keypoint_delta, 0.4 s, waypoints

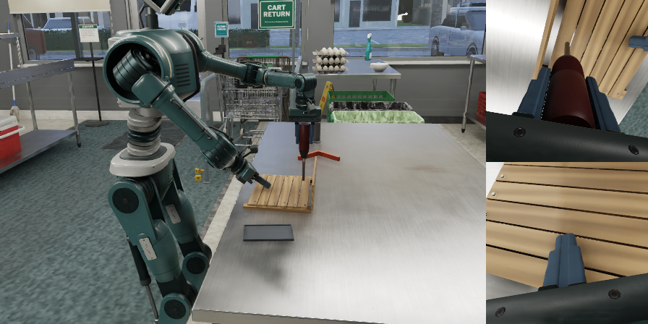R 74 597 1526, 75 64 18, 22 1 -98, 0. L 210 439 1548, 0 100 2, -100 0 10, 37. Base. Camera 631, -1 32 95, 100 2 0

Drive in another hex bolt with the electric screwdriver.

R501504499498504497498503497 L484496410539500499463500498 B500500500
